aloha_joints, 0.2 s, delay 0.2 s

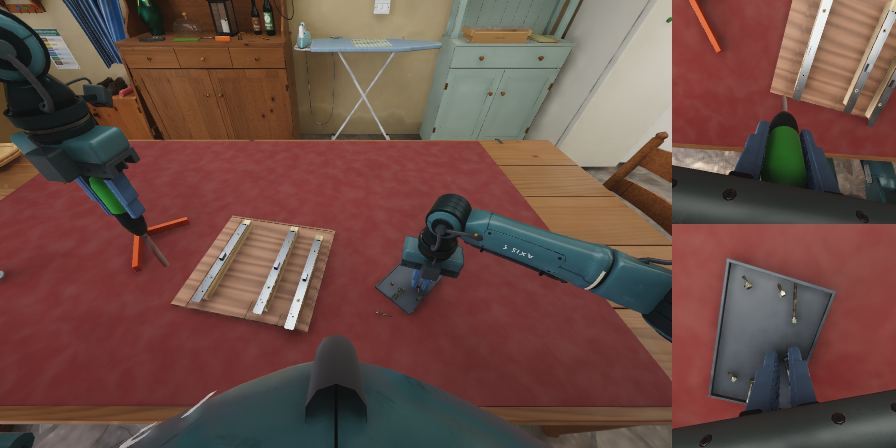R joints 56 44 -74 102 -115 87 72, 435 -191 20, 1 0 -100, -28 -96 0, 11. L joints 99 68 -82 109 -81 105 34, 409 325 271, 0 0 -100, -15 -99 0, 31. Torso joints 361. Base. Head 0 45. Camera 111 0 531, 71 0 -71, 0 -100 0
[1.729, 1.179, -1.424, 1.904, -1.413, 1.827, 0.597, 0.28, 0.983, 0.763, -1.283, 1.784, -1.999, 1.524, 1.253, 0.10, 0.361, 0.000, 0.000, 0.000, 0.000, 0.784]

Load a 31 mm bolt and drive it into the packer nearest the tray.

[1.731, 1.179, -1.423, 1.904, -1.412, 1.828, 0.598, 0.00, 0.980, 0.763, -1.285, 1.786, -2.003, 1.521, 1.255, 0.06, 0.361, 0.000, 0.000, 0.000, 0.003, 0.784]
